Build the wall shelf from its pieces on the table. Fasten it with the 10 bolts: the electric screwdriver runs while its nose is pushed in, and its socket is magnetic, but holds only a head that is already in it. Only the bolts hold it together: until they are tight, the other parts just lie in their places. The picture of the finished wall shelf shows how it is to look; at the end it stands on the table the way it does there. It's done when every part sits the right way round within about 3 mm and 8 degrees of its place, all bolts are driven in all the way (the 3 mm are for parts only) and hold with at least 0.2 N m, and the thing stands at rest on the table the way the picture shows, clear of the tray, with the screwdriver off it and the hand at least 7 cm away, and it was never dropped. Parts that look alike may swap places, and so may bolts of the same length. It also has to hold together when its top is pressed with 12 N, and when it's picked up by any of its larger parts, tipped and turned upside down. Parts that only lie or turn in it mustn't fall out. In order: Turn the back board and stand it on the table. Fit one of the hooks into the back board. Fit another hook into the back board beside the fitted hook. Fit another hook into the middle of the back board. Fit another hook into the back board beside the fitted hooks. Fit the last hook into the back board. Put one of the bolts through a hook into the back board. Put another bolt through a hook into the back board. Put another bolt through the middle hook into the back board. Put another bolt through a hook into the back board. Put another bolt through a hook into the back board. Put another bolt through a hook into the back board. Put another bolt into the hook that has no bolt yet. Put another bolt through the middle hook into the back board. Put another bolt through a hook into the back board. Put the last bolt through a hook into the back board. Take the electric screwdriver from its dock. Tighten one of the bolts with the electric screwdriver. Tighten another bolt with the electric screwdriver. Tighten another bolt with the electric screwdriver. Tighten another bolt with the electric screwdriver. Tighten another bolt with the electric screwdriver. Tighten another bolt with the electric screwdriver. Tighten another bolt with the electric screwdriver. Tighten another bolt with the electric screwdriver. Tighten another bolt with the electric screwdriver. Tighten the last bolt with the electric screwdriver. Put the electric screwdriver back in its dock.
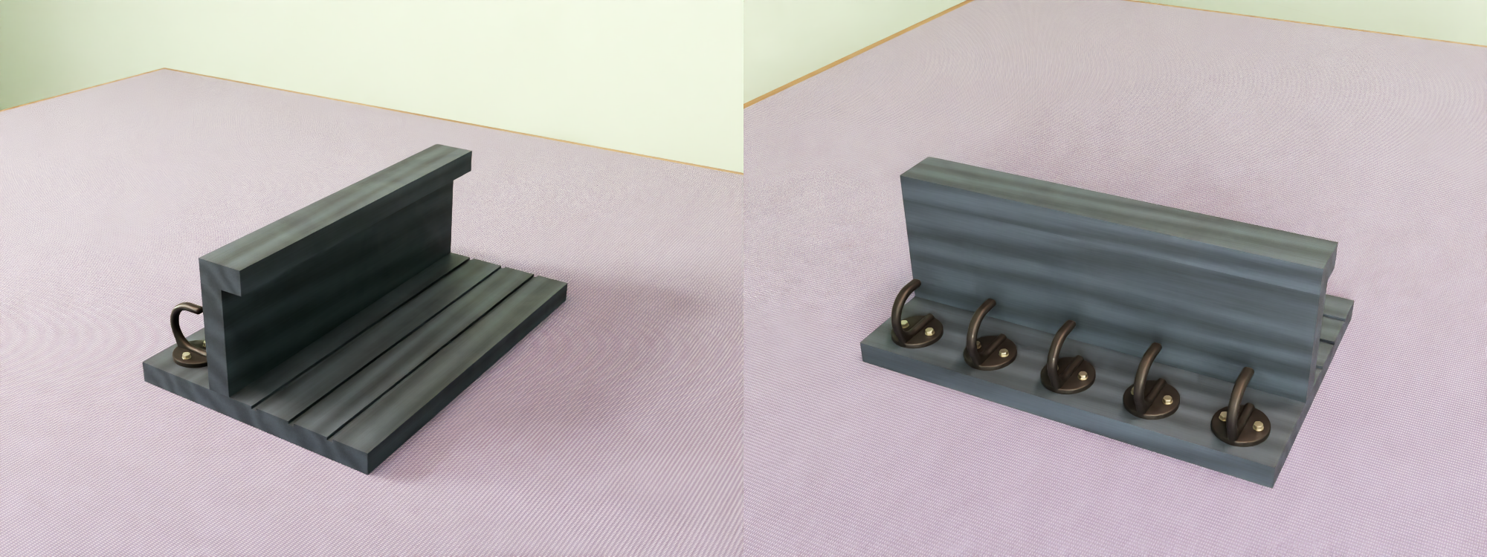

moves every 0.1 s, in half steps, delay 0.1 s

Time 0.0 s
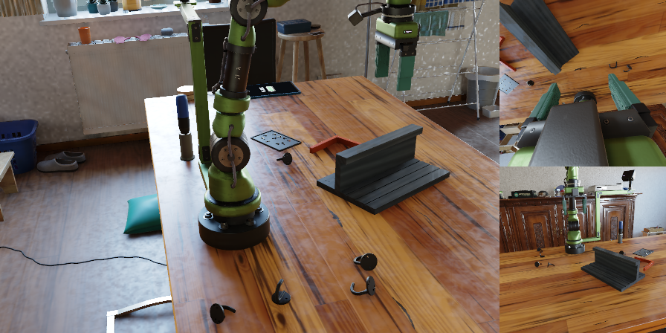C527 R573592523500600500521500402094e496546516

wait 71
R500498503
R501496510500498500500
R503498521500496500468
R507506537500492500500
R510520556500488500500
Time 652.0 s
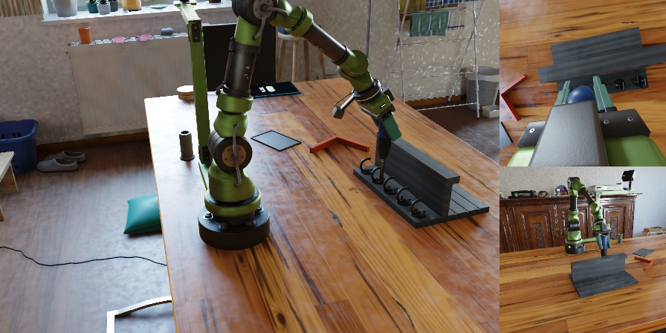C527 R586639562550585515530499405040e500547521

hold
hold
hold
hold
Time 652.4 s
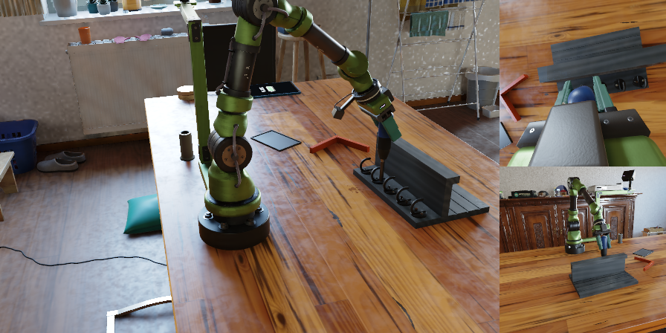C527 R586639562550585515530499405040e500547521

R500510500
hold
hold
hold
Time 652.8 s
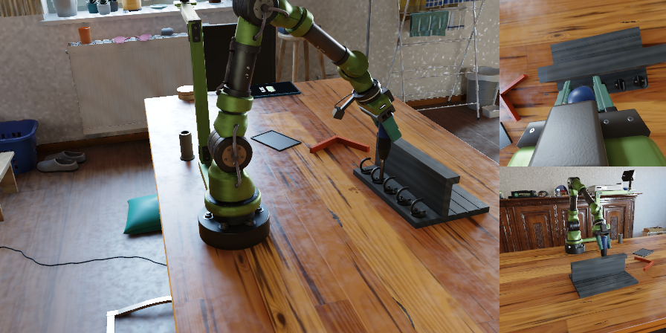C527 R586639562550585515530499405040e500547521

hold
hold
R499508499
hold
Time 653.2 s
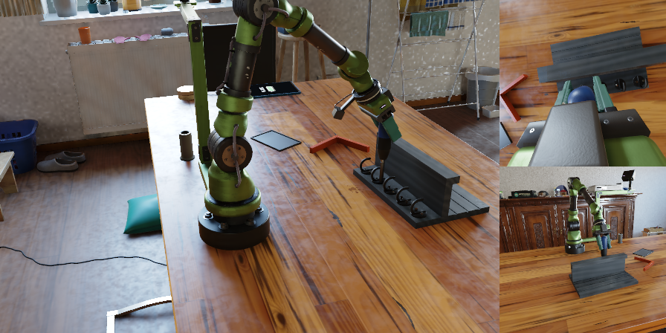C527 R586639562550585515530499405040e500547521

hold
hold
R500510500
hold
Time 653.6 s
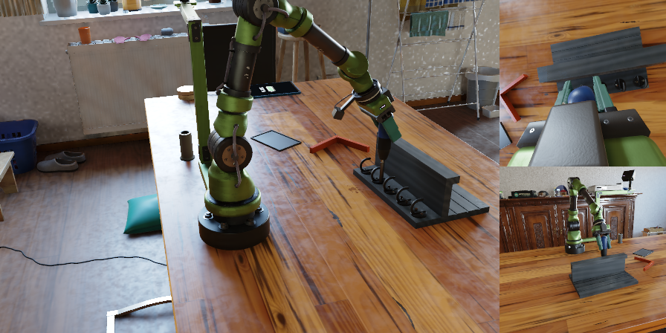C527 R586639562550585515530499405040e500547521

hold
hold
hold
hold
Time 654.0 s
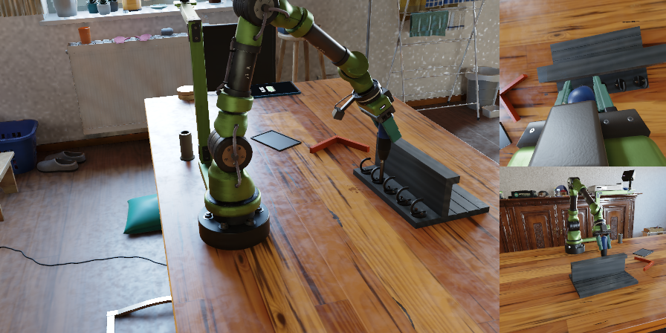C527 R586639562550585515530499405040e501547521

hold
hold
R500508500
hold
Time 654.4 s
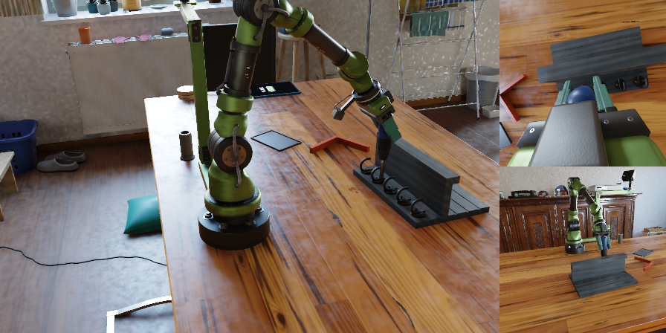C527 R586640562550585515530499405040e501547521

hold
hold
hold
hold
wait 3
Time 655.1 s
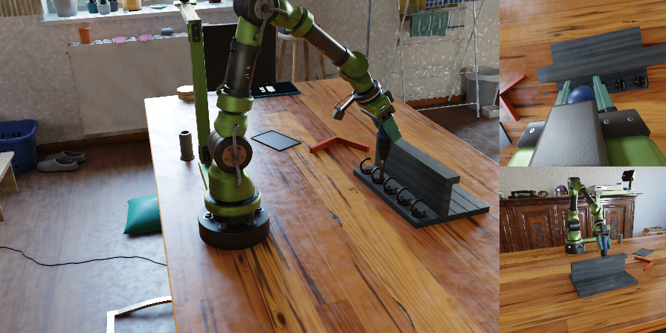C527 R586640562550585515530499405040e501547521

hold
hold
hold
hold
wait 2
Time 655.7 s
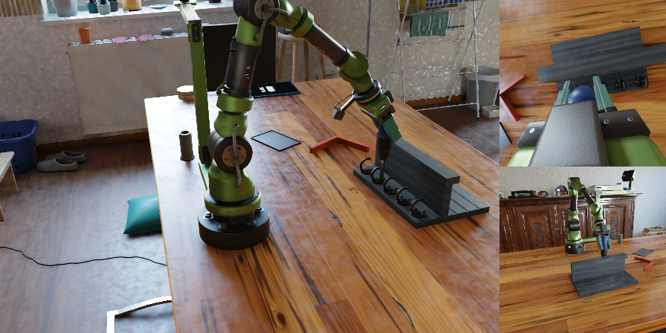C527 R586640562550585515530499405040e501547521

hold
hold
hold
hold
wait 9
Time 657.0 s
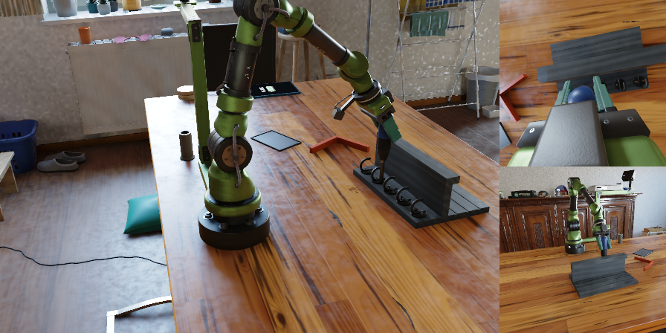C527 R586640562550585515530499405040e501547521

hold
hold
hold
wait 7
R500494500
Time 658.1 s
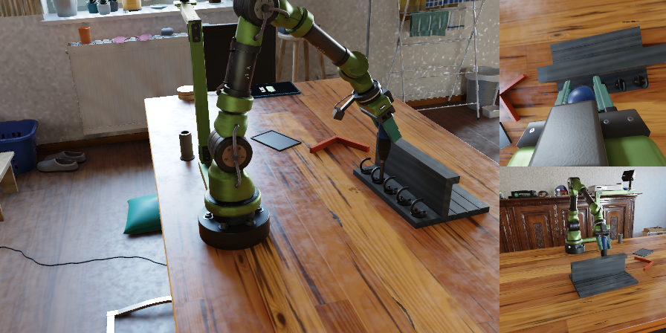C527 R586640562550585515530499405040e501547521

R500480500
R502476496
R503476492
R507482475
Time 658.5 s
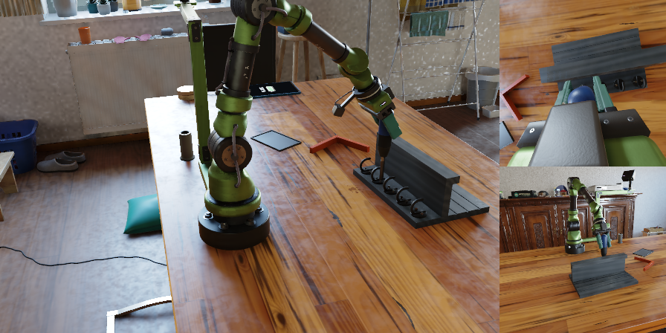C527 R586636561550585515530499405040e499547521

R510486461500500497500
R512494459
R510502466
R505502479
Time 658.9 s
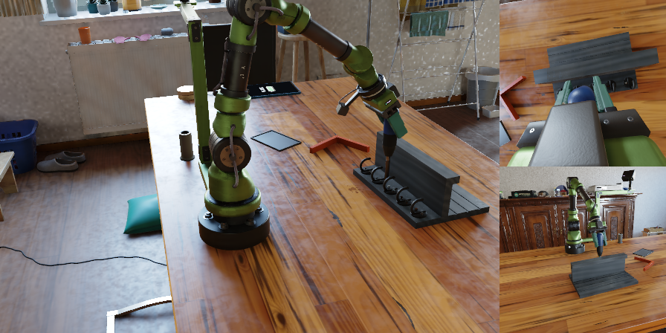C527 R588634555551585515530499405040e497547519

hold
hold
R500498500
hold
hold
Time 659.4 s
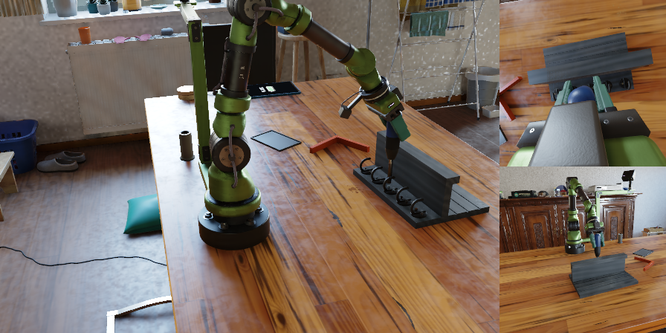C527 R589635552551585515530499405040e497547518

hold
R500498500
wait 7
R500500500
R500504500
R499506501
R499506501
R499508499
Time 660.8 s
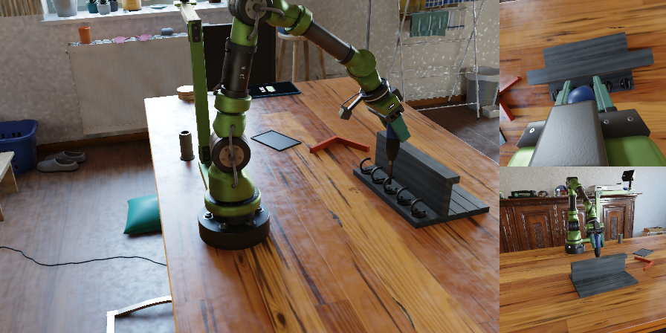C527 R589636552551585515530499405040e498547518

R499508499
R500506500
R499508501
R497512500
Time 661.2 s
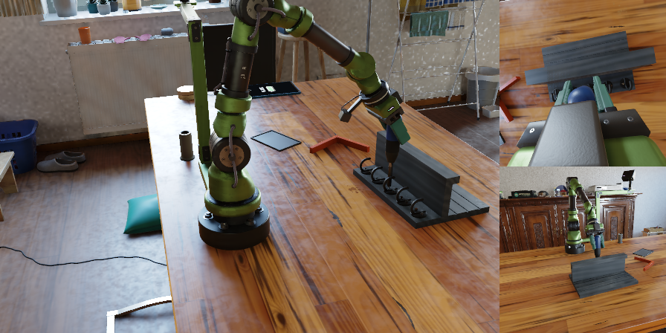C527 R589637552551585515530499405040e498547519

R497514500
R500514500
hold
R499510499
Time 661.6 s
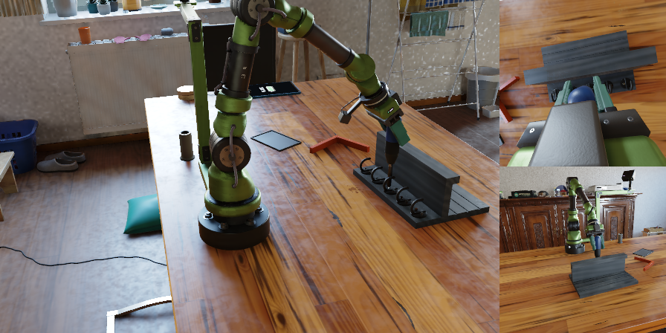C527 R589638552551585515530499405040e499547519

hold
hold
hold
hold
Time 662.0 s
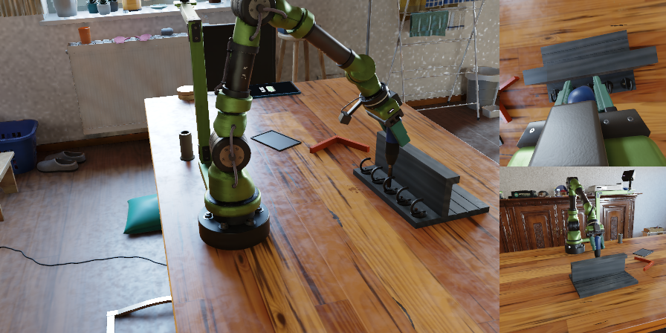C527 R589638552551585515530499405040e499547519

hold
R500508500
hold
hold
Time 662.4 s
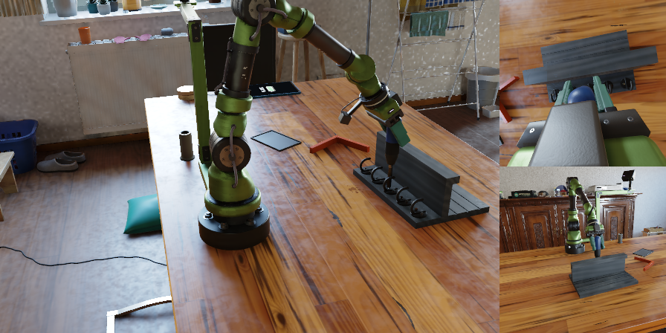C527 R589638552551585515530499405040e499547519

R499508501
hold
hold
R499508499
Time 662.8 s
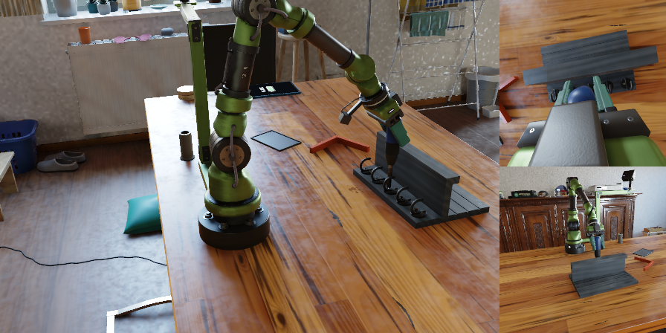C527 R589639552551585515530498405040e499547519

hold
hold
R497508500
hold
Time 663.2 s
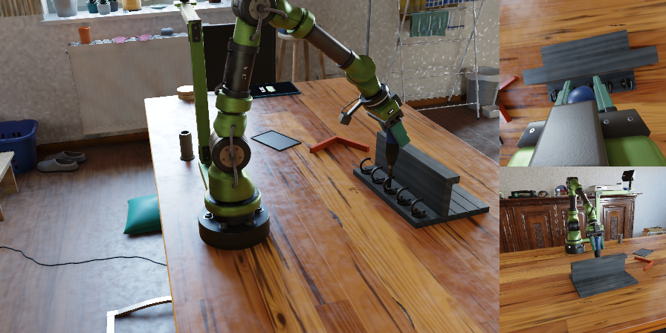C527 R589639552551585515530499405040e499547519

R499510499
hold
hold
hold
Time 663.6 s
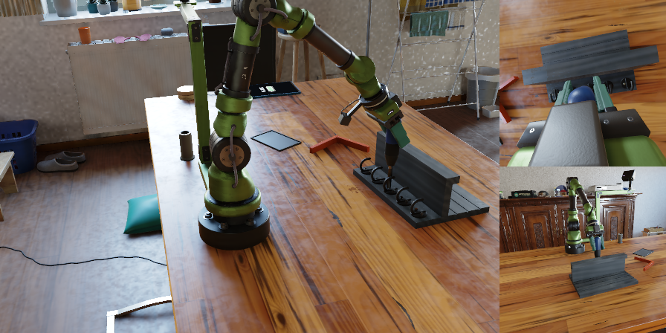C527 R589639552551585515530499405040e499547519

hold
hold
hold
hold
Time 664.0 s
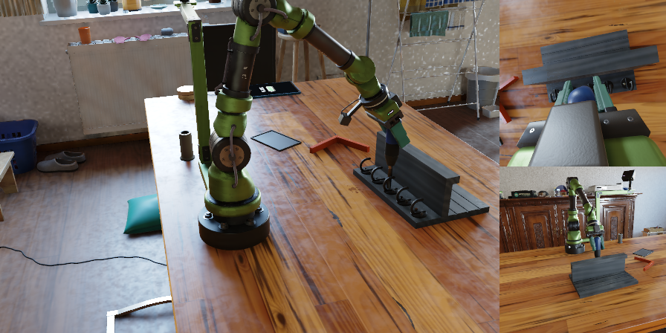C527 R589639552551585515530499405040e499547519

hold
hold
R500508500
hold
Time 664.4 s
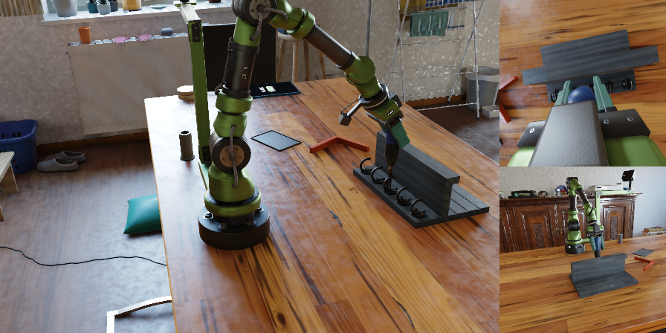C527 R589639552551585515530499405040e499547519

hold
R499508499
hold
hold
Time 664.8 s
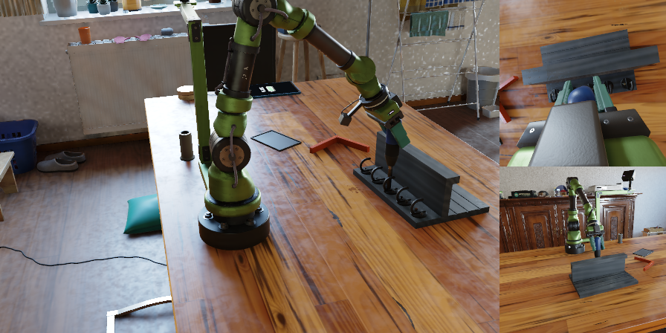C527 R589639552551585515530499405040e500547519

hold
hold
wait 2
R499504499
R500490500
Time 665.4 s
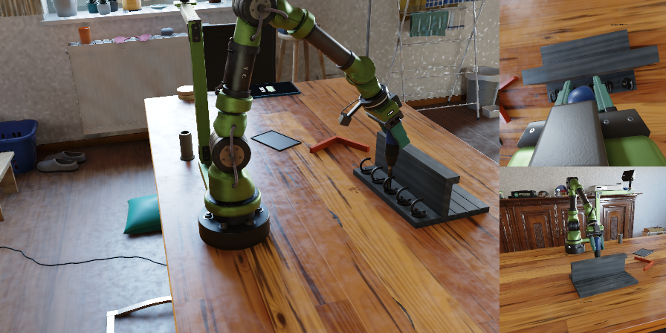C527 R589639552551585515530499405040e500547519

R499478501
R499474501
R500470500
R500462500
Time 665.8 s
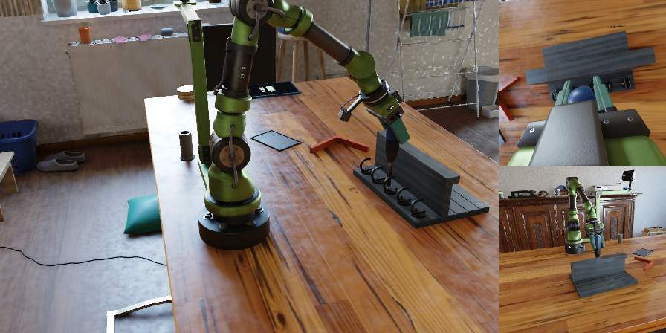C527 R588636552551585515530499405040e498547519

R501452499
R503456492
R505468485
R505486479
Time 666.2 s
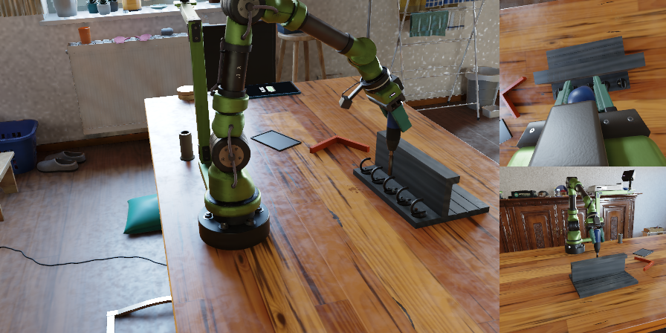C527 R589628552551585515530499405040e494546518

R507504478
R505524482
R503536492
R500538497
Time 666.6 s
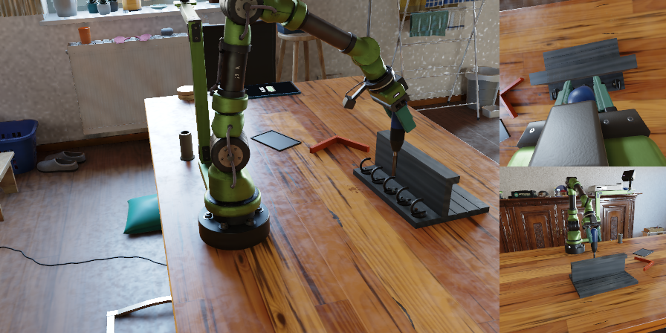C527 R590628547551585515530499405040e494546517

R500530500
R499516499
hold
hold
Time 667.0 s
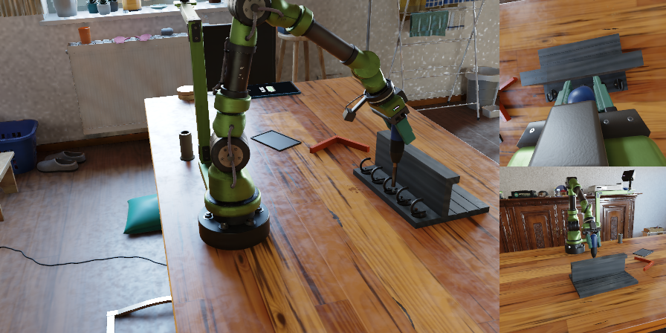C527 R590635547550585515530499405040e497547518

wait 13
R500500500
R500502500
R500506500
R500506500
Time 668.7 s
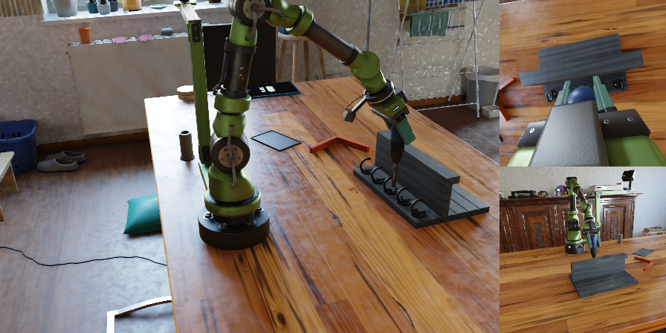C527 R590635547551585515530499405040e497547518

R497506500
R497506500
R500506500
R500504500
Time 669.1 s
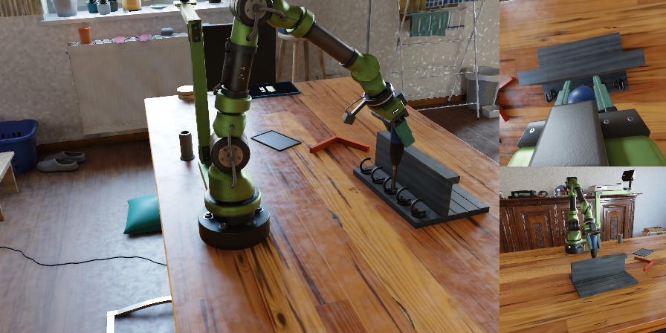C527 R590637547551585515530499405040e498547518

R499504499
R500504497
hold
R501506499
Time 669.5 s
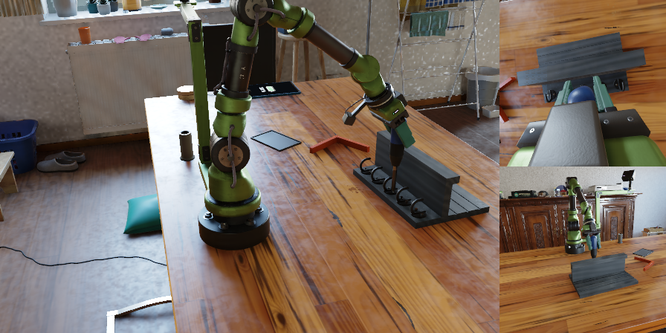C527 R590637547551585515530499405040e498547518

R501510499
R500512497
R500512497
R500512500
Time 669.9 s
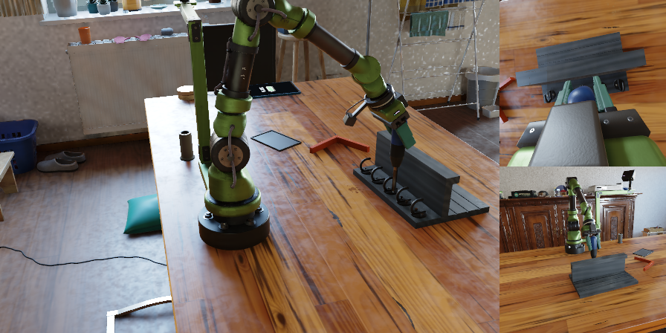C527 R590638547550585515530499405040e499547518

hold
hold
hold
hold
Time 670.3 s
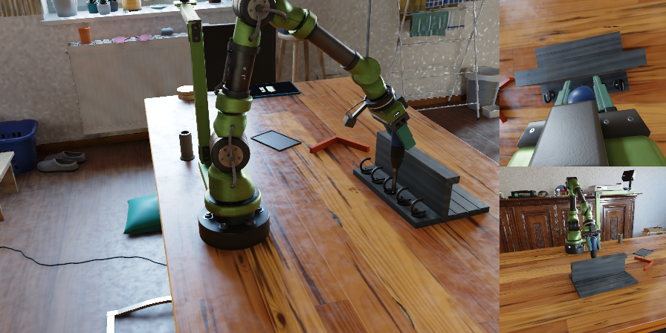C527 R590638547550585515530499405040e499547518

hold
hold
R500508500
hold
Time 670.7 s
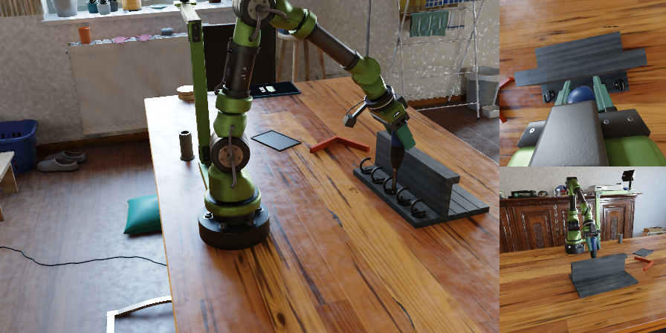C527 R590638547550585515530499405040e499547518

hold
hold
hold
hold
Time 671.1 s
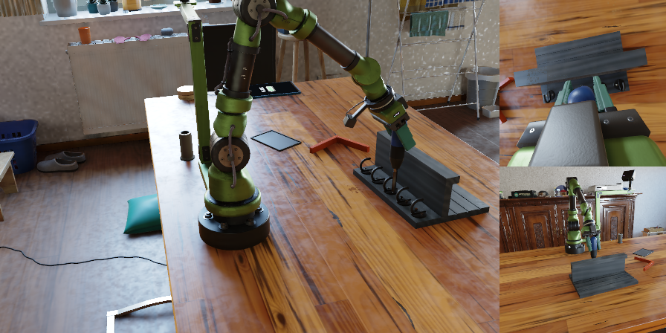C527 R591639547550585515530499405040e500547518

hold
hold
R500508500
hold
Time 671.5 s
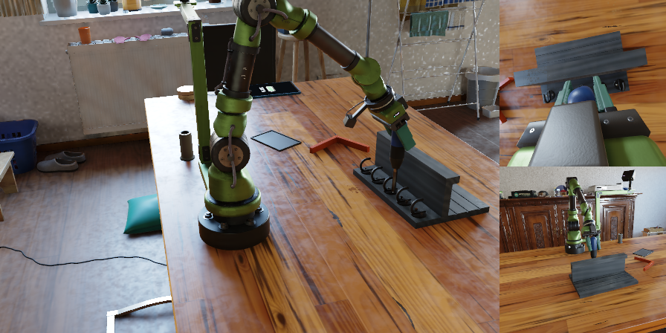C527 R590639547550585515530499405040e500547518

hold
hold
hold
R500508500
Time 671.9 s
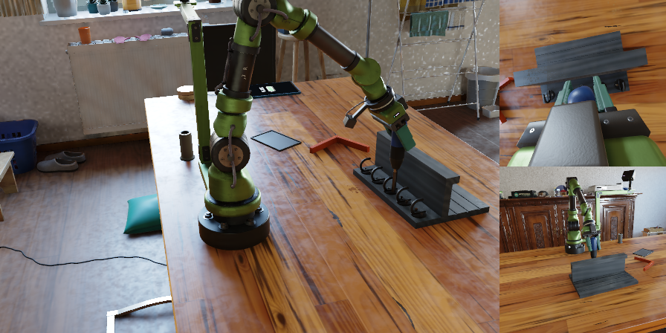C527 R591639547550585515530499405040e500547518

hold
hold
hold
hold
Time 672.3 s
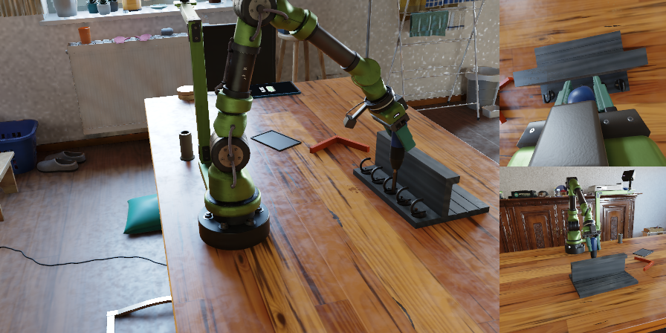C527 R591639547550585515530499405040e500547518

hold
R500508500
hold
hold
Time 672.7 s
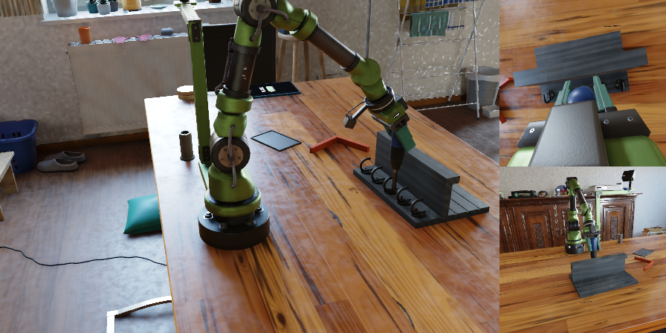C527 R591639547550585515530499405040e500547518

R497506500
hold
R500508500
hold
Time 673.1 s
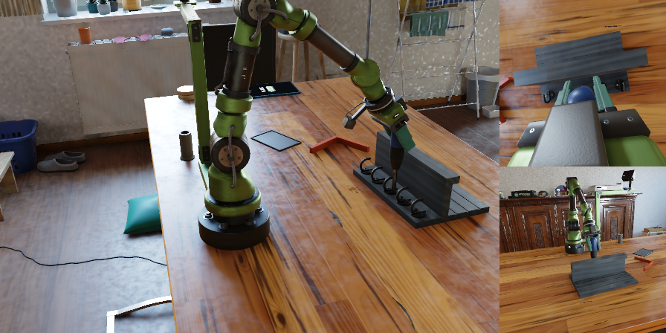C527 R590639547551585515530499405040e500547518

R500508500
hold
hold
hold
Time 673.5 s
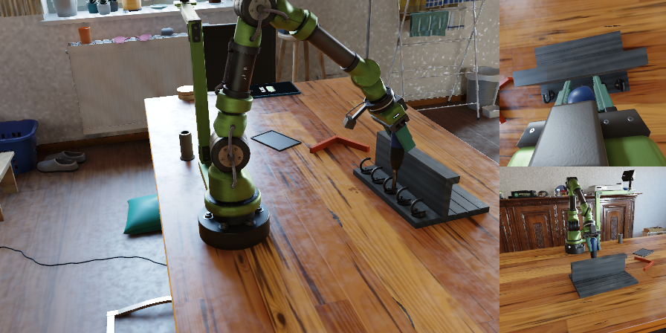C527 R590639547551585515530499405040e500547518

hold
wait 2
R500500500
R500486500
R499476499
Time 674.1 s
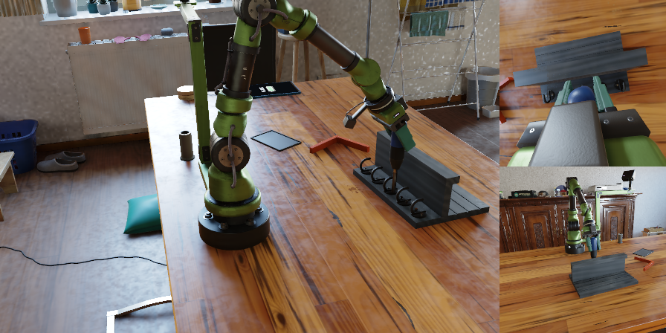C527 R590639547551585515530499405040e500547518

R500474494
R505478485
R509486468
R510492458
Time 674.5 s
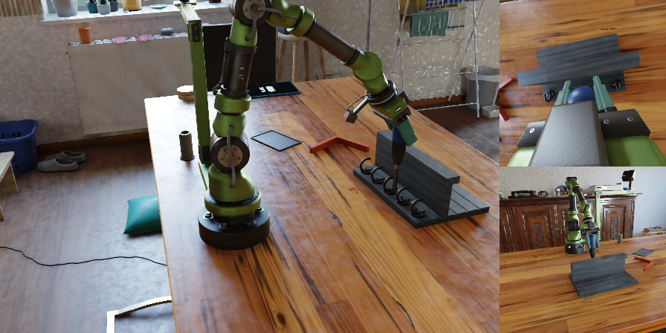C527 R591635544550585515530499405040e497547517

R510500461
R507504472
R503502486
hold
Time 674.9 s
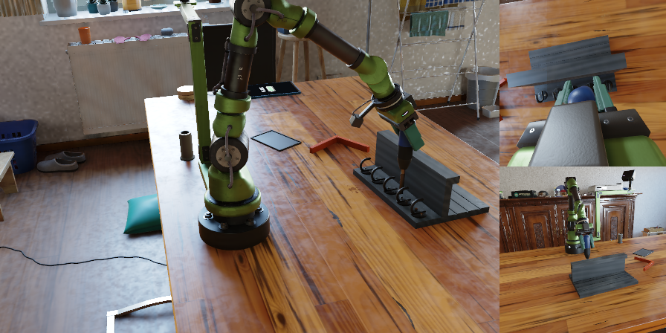C527 R593635537550585515530499405040e498547516

hold
hold
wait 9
R501502499
R503506500
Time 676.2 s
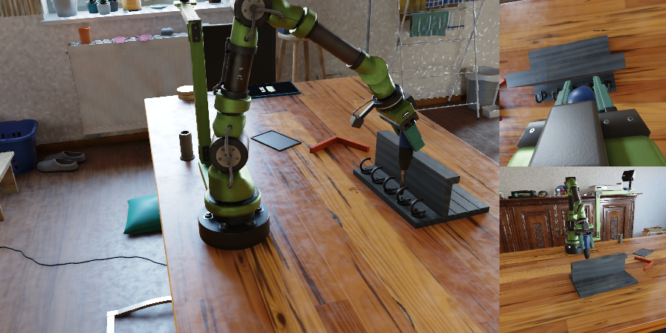C527 R593635537550585515530499405040e498547516

R501508499
R500506500
R500506500
R500504500
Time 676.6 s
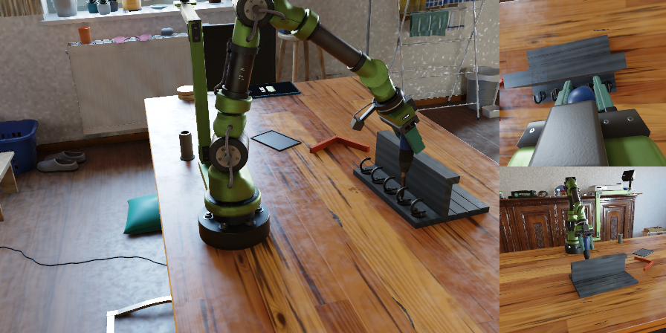C527 R593637537551585515530499405040e499547516

hold
R500500500
R500500500
R501502501
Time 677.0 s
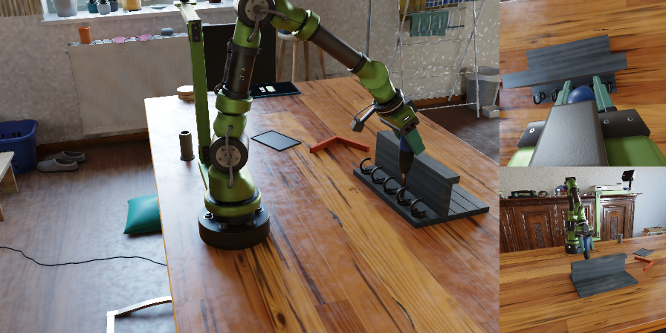C527 R593637537551585515530499405040e500547516

R501504501
R500506500
R500510500
R500512500
